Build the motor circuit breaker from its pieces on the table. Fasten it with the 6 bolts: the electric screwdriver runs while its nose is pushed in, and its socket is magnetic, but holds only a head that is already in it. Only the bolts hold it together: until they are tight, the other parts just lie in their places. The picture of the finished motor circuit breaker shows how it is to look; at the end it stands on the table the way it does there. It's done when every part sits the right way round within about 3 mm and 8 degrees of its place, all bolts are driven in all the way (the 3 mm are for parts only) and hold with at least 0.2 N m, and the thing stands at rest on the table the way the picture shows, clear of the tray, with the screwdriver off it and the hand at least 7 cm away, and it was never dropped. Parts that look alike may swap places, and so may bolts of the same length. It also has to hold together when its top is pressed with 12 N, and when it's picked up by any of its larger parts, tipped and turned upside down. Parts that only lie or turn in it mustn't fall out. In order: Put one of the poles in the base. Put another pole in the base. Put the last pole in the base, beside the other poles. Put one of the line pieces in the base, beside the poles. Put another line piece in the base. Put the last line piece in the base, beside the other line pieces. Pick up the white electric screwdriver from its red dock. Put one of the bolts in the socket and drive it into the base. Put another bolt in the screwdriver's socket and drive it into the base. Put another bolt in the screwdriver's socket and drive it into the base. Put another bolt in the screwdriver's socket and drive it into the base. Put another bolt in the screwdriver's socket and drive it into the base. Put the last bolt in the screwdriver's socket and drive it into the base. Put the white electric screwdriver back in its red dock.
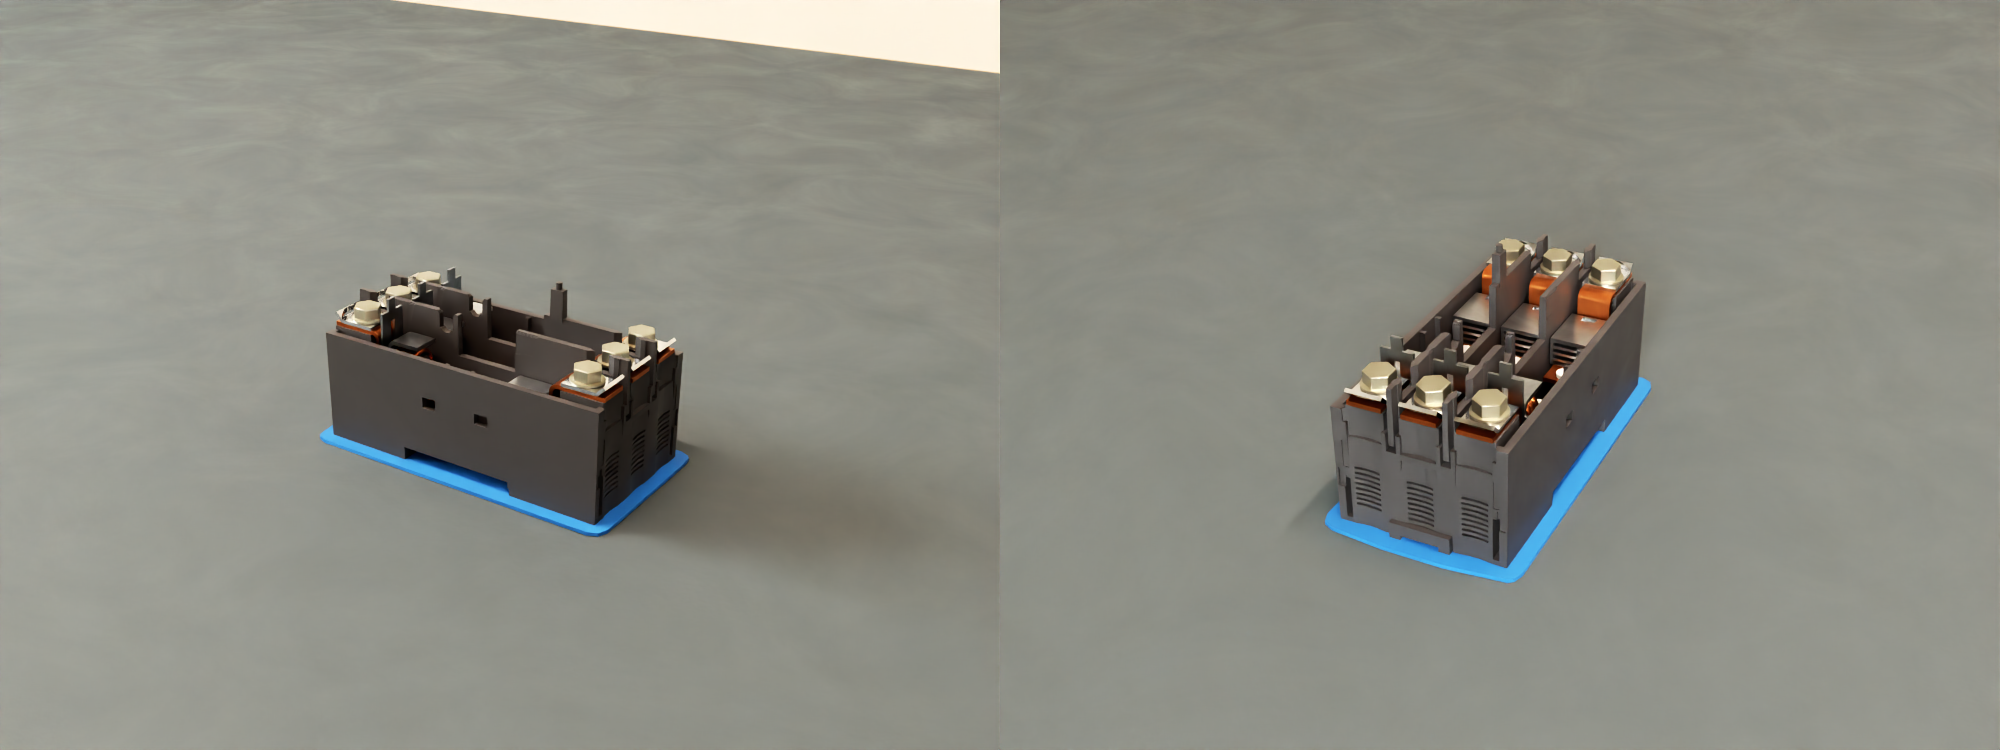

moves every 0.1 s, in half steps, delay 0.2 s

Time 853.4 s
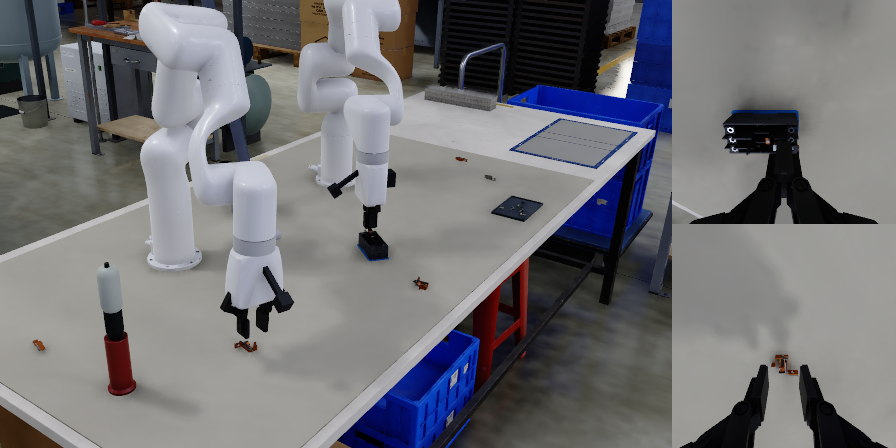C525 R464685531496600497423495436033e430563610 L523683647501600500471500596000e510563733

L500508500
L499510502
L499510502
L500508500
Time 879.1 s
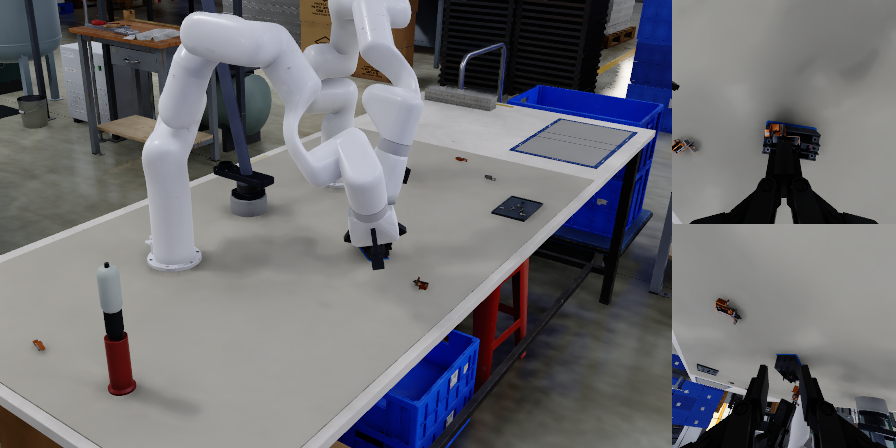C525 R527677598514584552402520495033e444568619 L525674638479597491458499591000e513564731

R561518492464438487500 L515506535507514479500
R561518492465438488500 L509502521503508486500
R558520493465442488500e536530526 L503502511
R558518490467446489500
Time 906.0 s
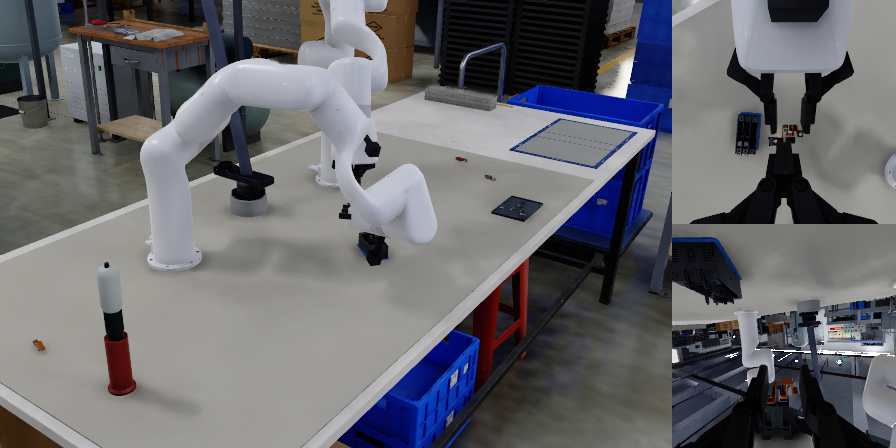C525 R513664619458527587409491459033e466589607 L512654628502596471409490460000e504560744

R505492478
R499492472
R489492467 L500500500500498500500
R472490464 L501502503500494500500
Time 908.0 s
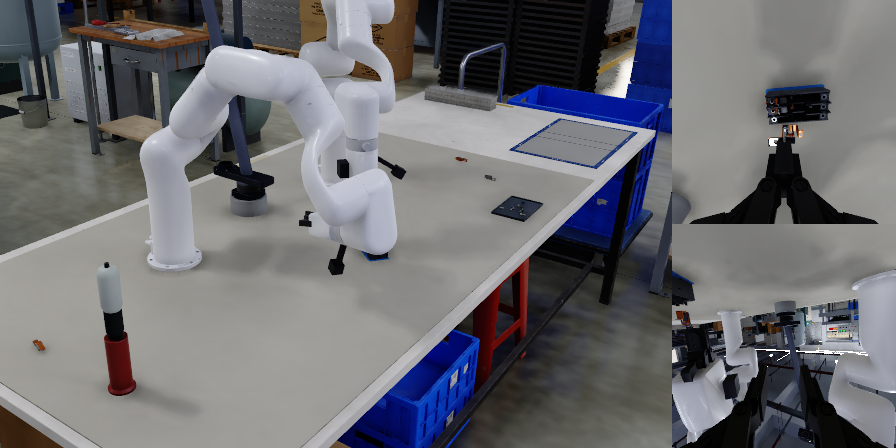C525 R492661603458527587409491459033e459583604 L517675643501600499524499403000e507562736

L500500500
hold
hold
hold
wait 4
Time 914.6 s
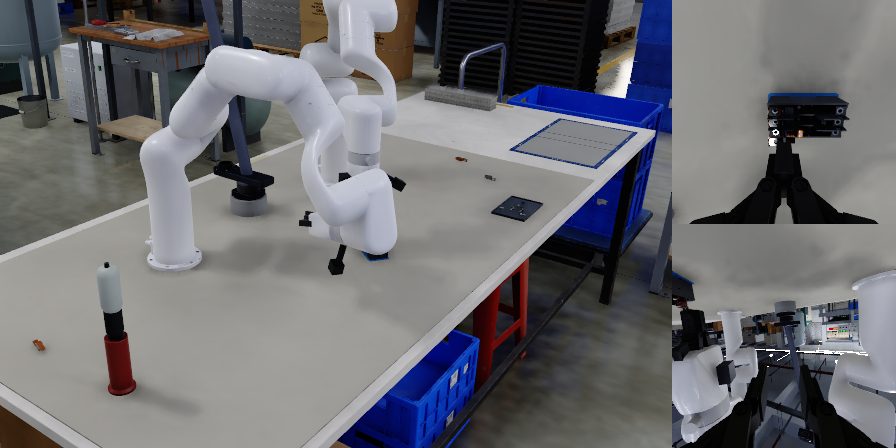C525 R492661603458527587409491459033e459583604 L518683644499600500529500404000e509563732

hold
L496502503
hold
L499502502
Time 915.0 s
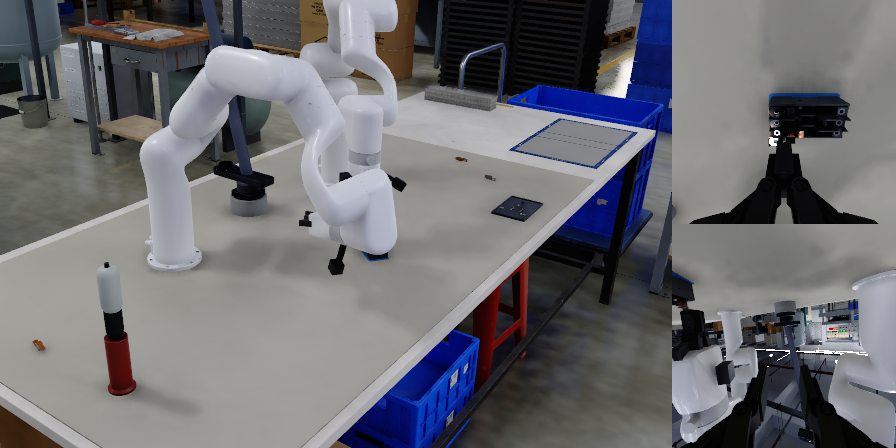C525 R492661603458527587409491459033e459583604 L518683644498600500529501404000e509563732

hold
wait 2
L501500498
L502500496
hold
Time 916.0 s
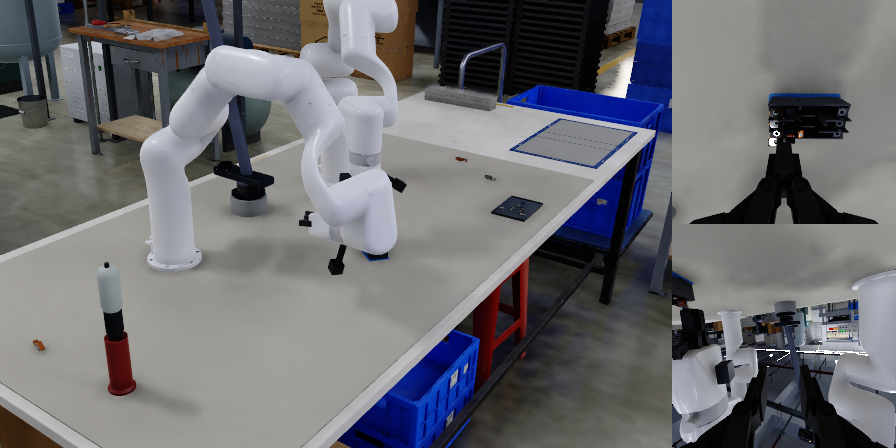C525 R492661603458527587409491459033e459583604 L518683644498600501529501404000e509564731

L498504499
L498508499
L498510499
L499512502
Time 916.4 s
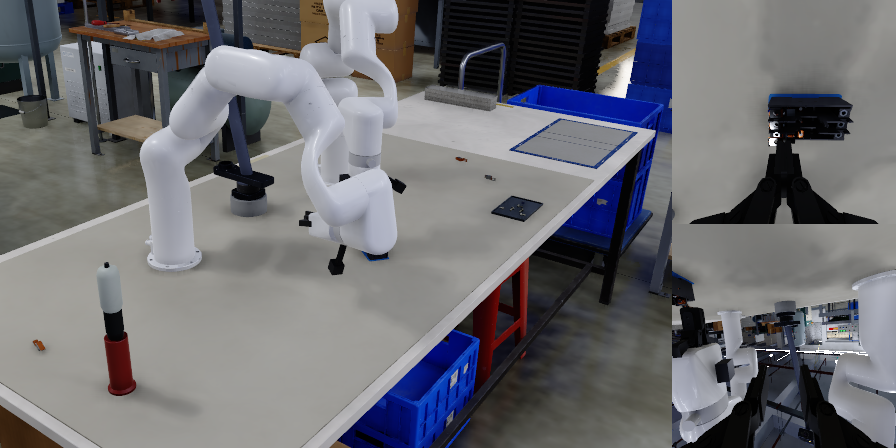C525 R492661603458527587409491459033e459583604 L518684644498600501529501404000e509564731

L499510502
L500508500
L500506500
hold
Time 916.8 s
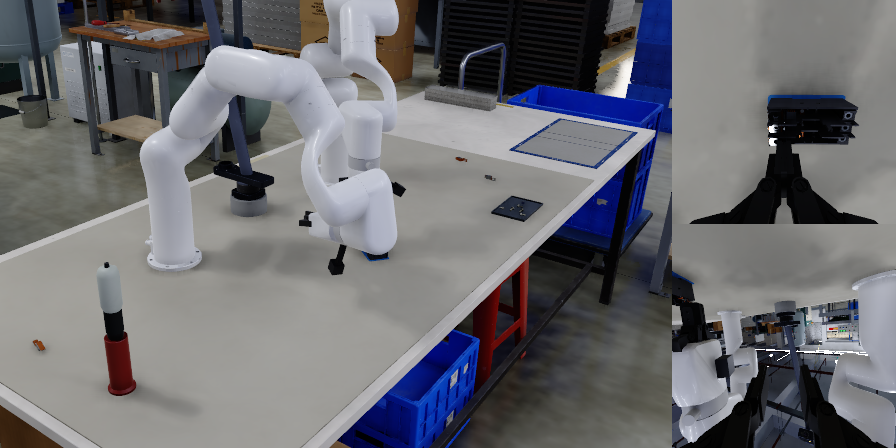C525 R492661603458527587409491459033e459583604 L517686644498600500529501404000e509564730

L502502501
hold
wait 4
L500502500501500498514
hold
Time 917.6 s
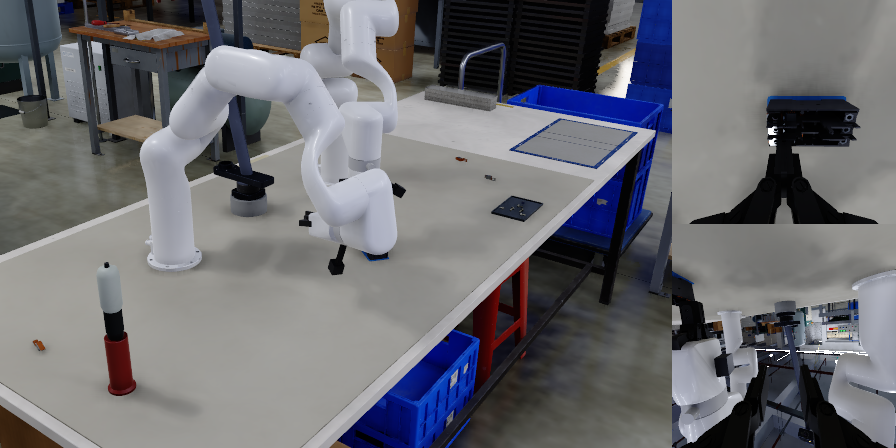C525 R492661603458527587409491459033e459583604 L518687644498600500529501404000e510564729

L500502500500500500500
L500498500500500500497
L499498502500500500500
L498488499
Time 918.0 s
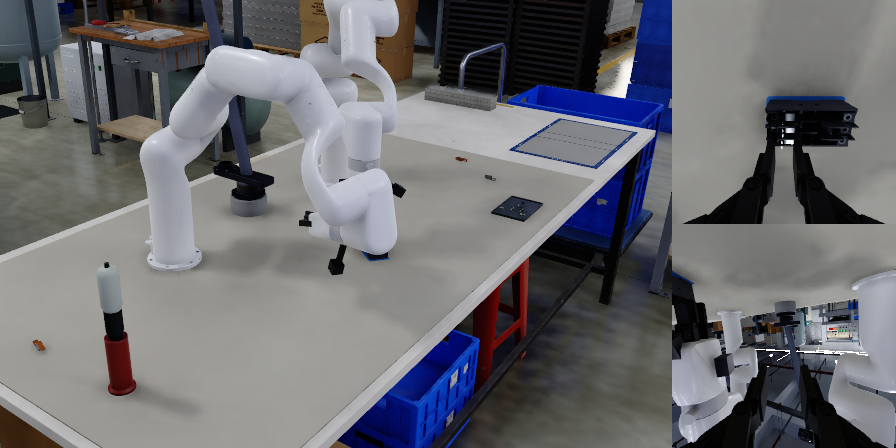C525 R492661603458527587409491459033e459583604 L518687644499600501530501404020e509565729

L500474500
L501464498
L500460500
L498466499
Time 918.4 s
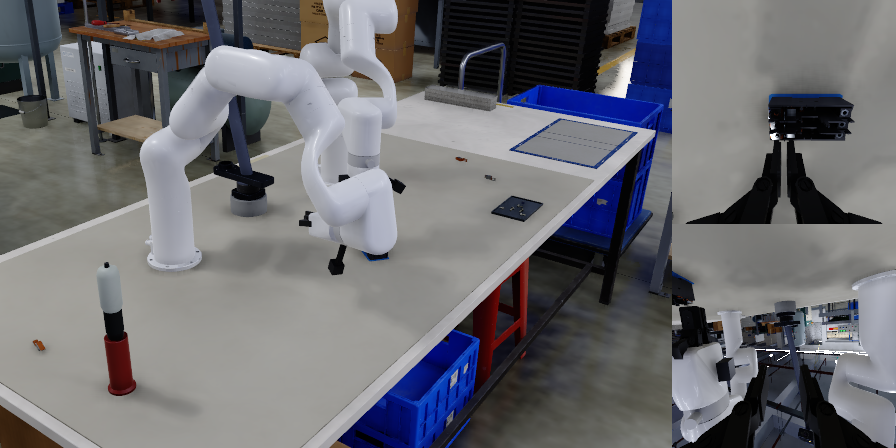C525 R492661603458527587409491459033e459583604 L518683644499600500529501404006e509564731

L499476497
L500488500
L500494500
hold
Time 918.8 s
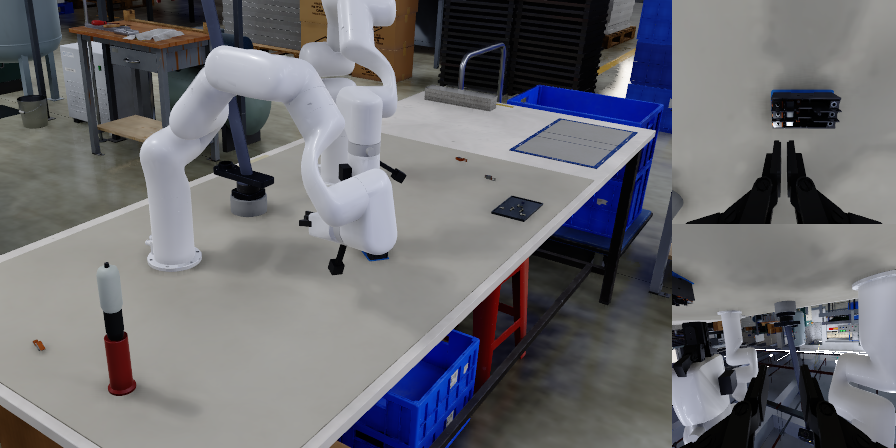C525 R492661603458527587409491459033e459583604 L518677644499600500529501404006e508562735

hold
hold
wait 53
R497500494499502497500
R484504475497504494500
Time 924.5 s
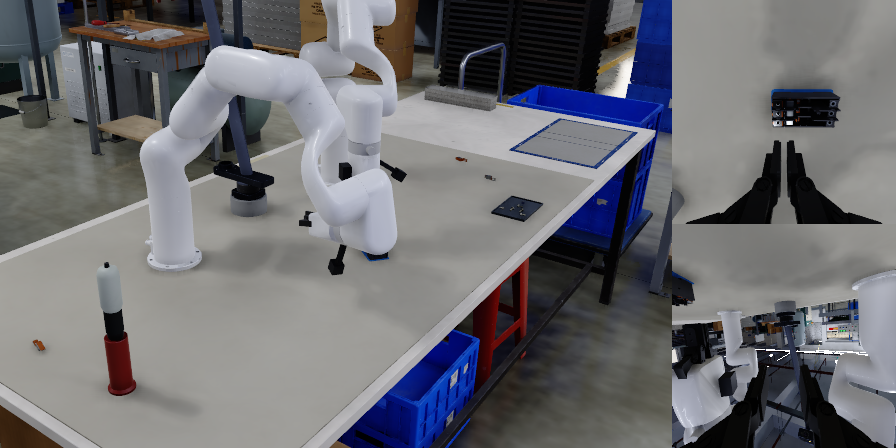C525 R492661603458527587409491459033e459583604 L518677644499600500529501404006e508562735

R465508447491508486500e466478475
R443512421487512477500e440464463
R417514398482514470500e420454463
R393520392475510466500e403448473 L500500500
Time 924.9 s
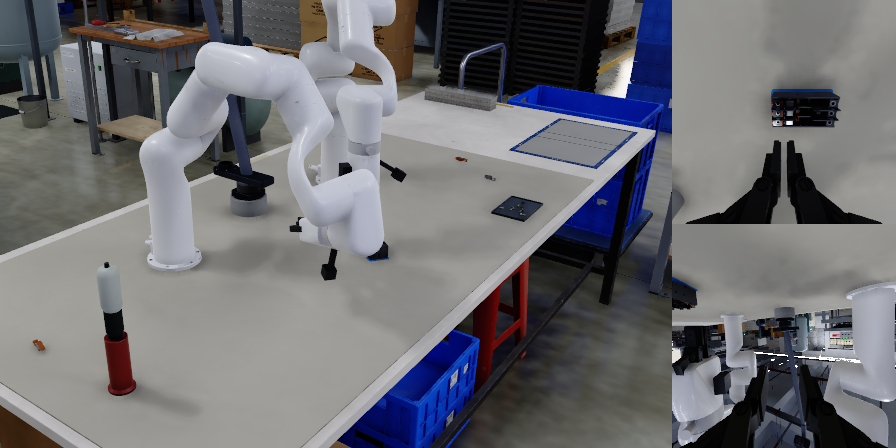C525 R487663595464534587407496463033e456580601 L517677644499600500529501404006e508562735

R368522383465508463500e388444489
R347522388458504464500e381444510
R331522397455496466500e382448534
R321518410449490472500
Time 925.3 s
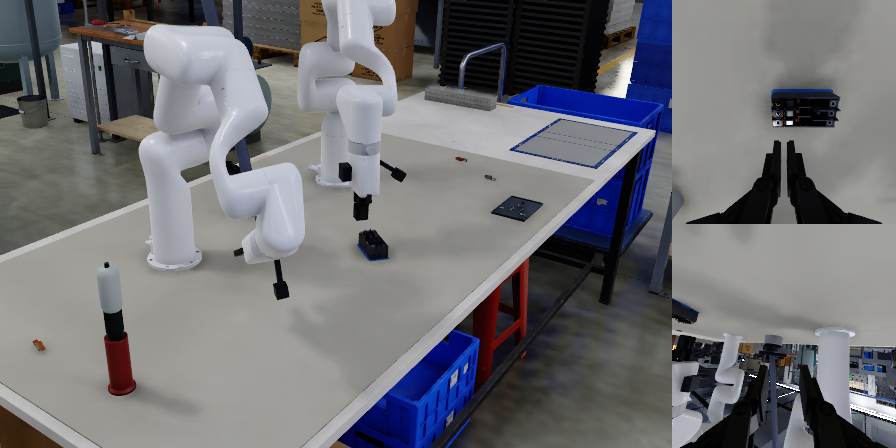C525 R462667571482557580406514469033e436570595 L518677644499600500529501404006e508562735

R329512430449484481500
R331506443449482489500
R351502460454480496500e452482588
R378496477461480504500
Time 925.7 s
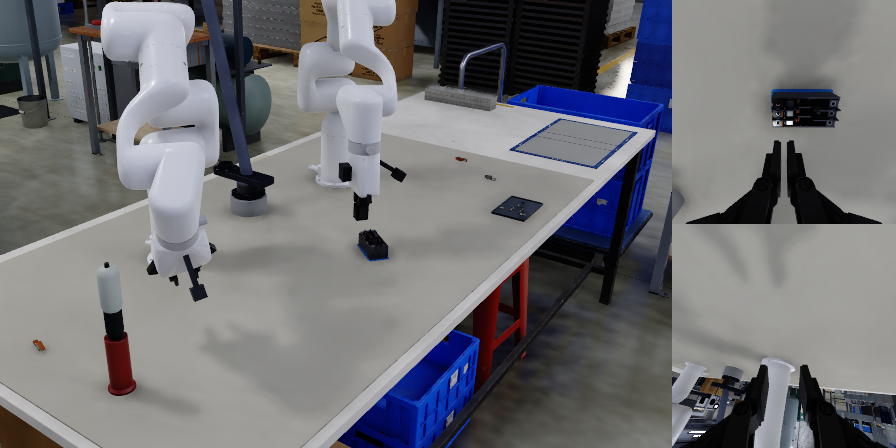C525 R424671553490584553412518456033e414561605 L518677644499600500529501404006e508562735

R403494486470482509500
R431494492480486507500e501498548
R467498498491492504500
R491498500
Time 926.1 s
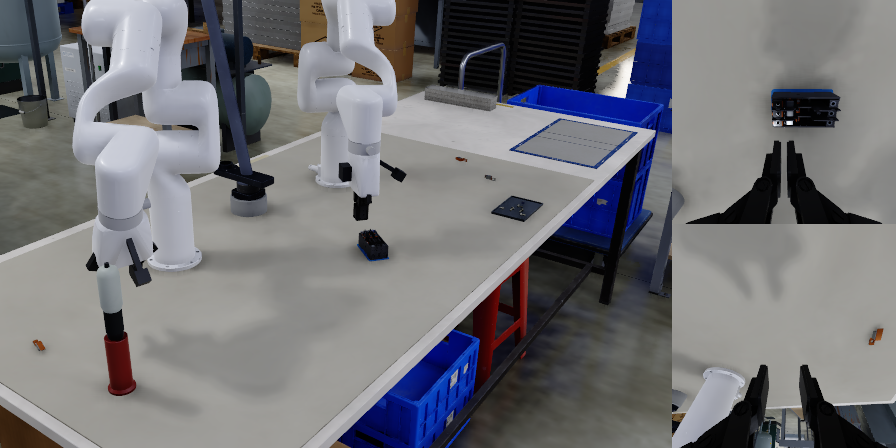C525 R399670548484594530419504442033e407558621 L518677644499600500529501404006e508562735

hold
R500500500499500502500
hold
hold
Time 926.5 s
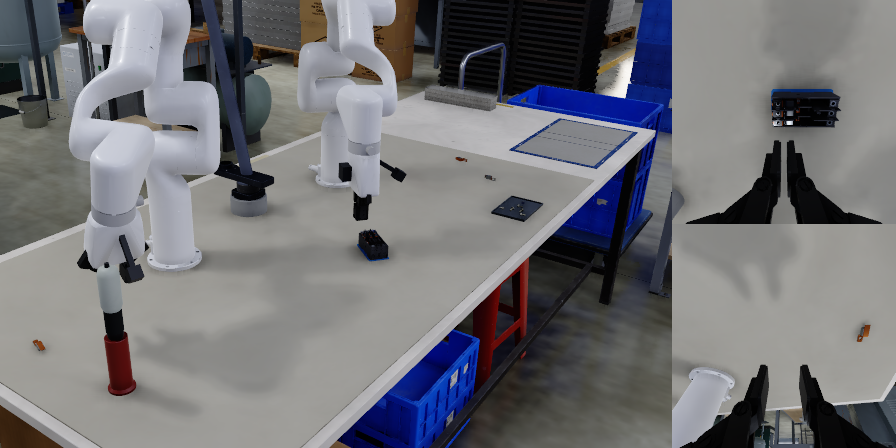C525 R396670548482595527420502440033e408558624 L517677644499600500529501404006e508562735

R503500499500500500490
R497500496498500499500
R487504491496498498500
R472510485494498494500
R460516476490498493500
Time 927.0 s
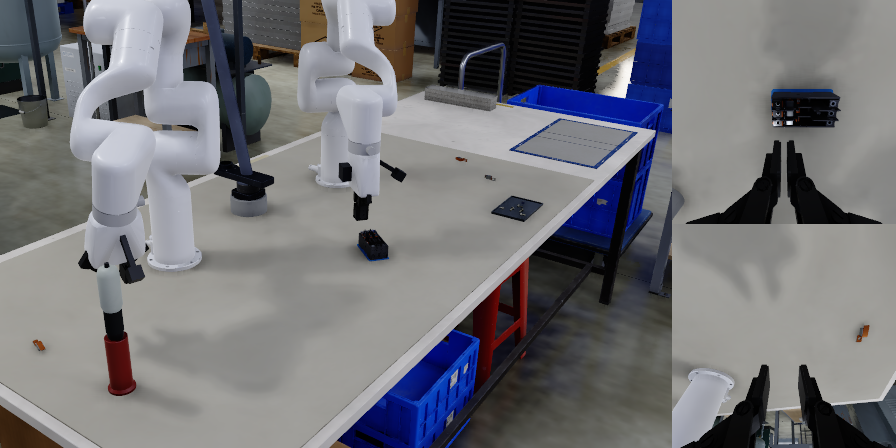C525 R396670548482595526420501440027e408558624 L518677644499600500529501404006e508562735

R445522468485496490500
R429530459482494488500
R421536457481494485500
R422540455481494485500
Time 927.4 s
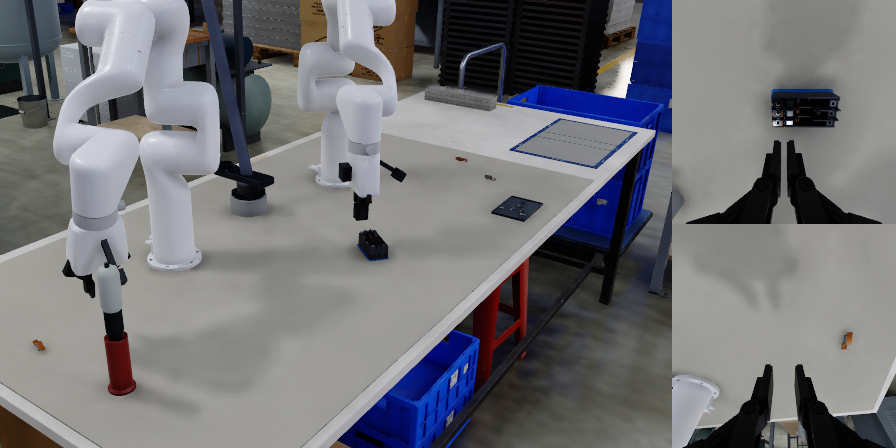C525 R388673542486597519422501438023e406558622 L518677644499600500529501404006e508562735

R430538457482496488500
R443532467484496491500
R457524474488498493500
R468518483491498495500
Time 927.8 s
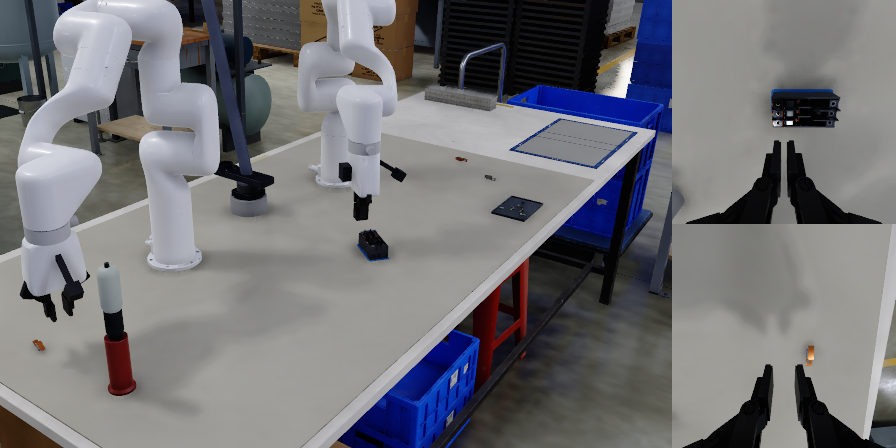C525 R372681533496600507424502435023e403559611 L518677644499600500529501404006e508562735

R486510492
R494504499497500501500
hold
hold
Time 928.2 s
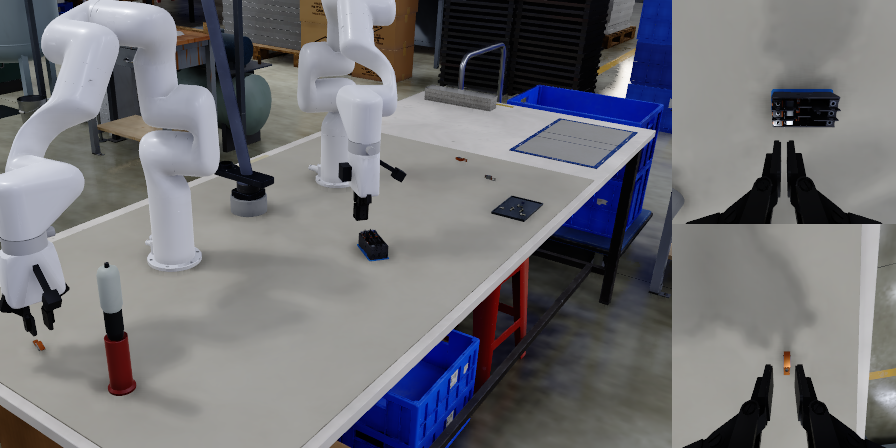C525 R365685530500600501426501433023e401561605 L517677644499600500529501404006e508562735

hold
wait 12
R501502498
R499510497
R499518497
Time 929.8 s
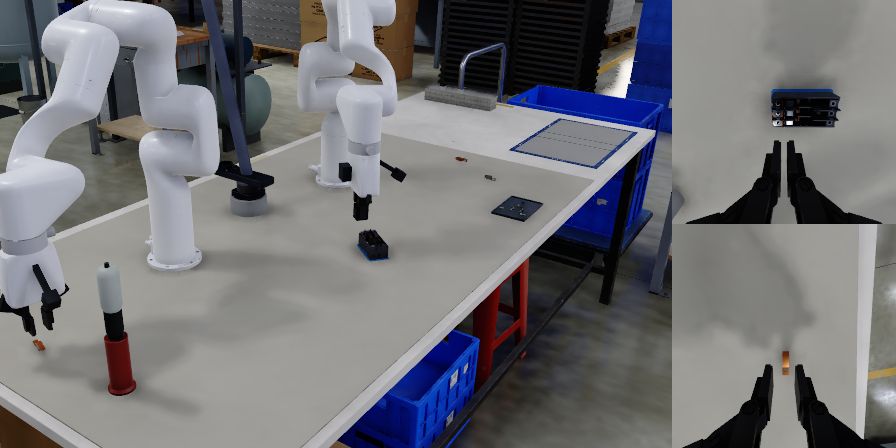C525 R365685530500600500425500433023e401561605 L518677644499600500529501404006e508562735

R499528497
R500532496
R501534498
R500526500
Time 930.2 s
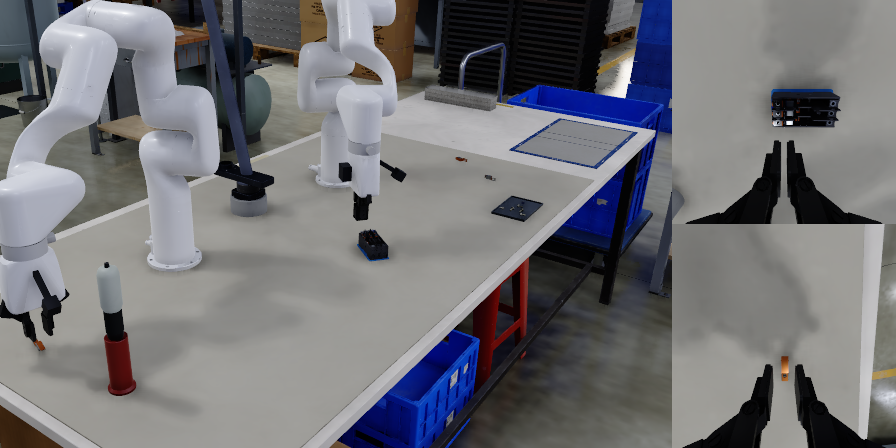C525 R365689529500600500425500433023e400562602 L518677644499600500529501404006e508562735

R499518502
R498512499
hold
hold
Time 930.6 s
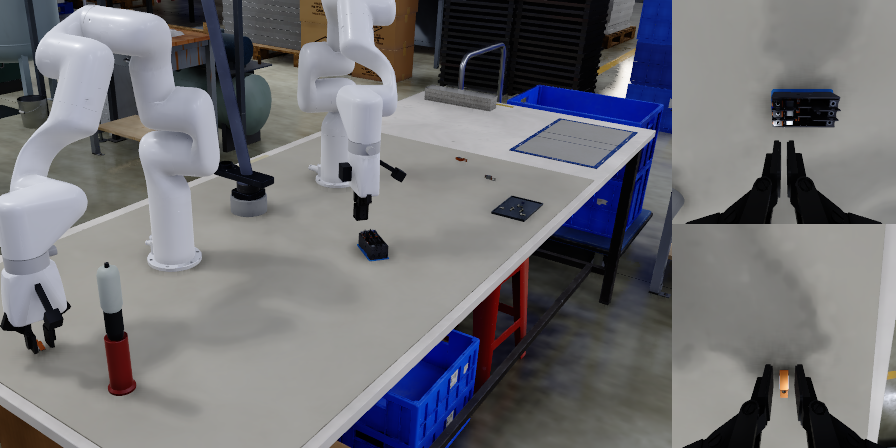C525 R365695529500600500425500433023e400563597 L518677644499600500529501404006e508562735

R500500500
R500500500500500500477
hold
hold
hold
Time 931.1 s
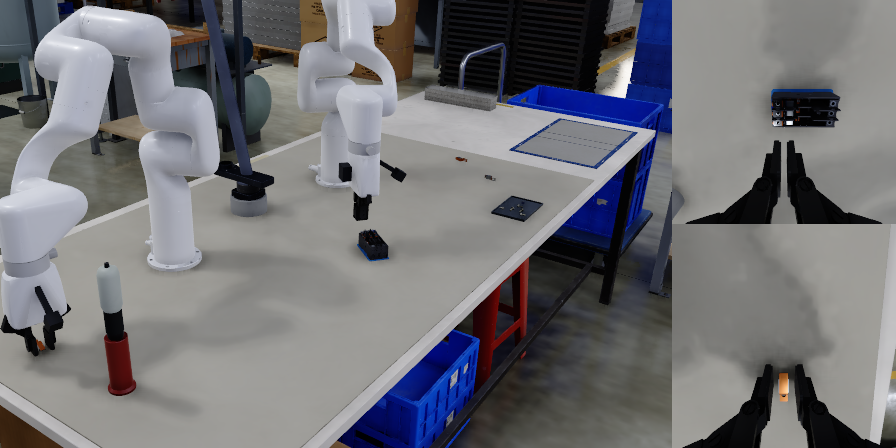C525 R365696529500600500425500433023e399564597 L518677644499600500529501404006e508562735

hold
hold
hold
hold
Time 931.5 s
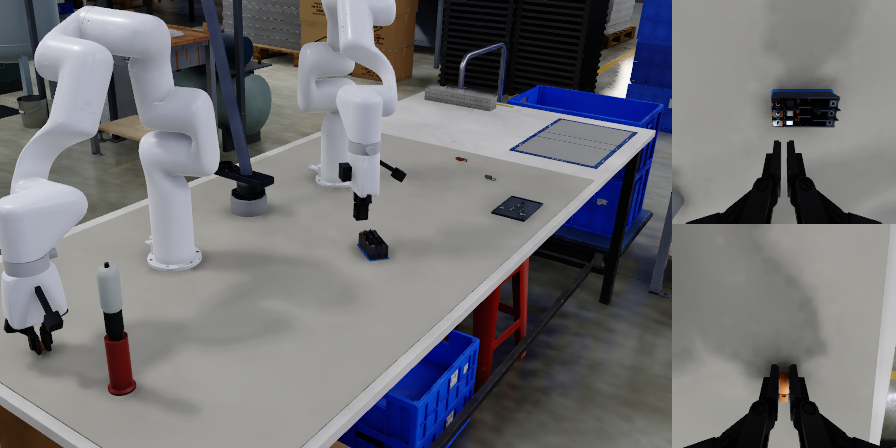C525 R365695529500600500425500433011e399564597 L518677644499600500529501404006e508562735

hold
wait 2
R500496500
R497490501
R498478499
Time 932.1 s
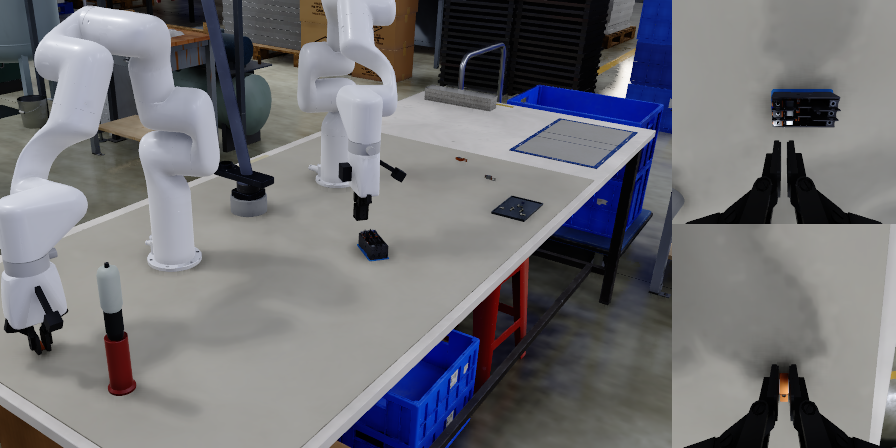C525 R365695529500600500425500433010e399564597 L518677644499600500529501404006e508562735

R501470498
R502464496
R500466500
R500472500
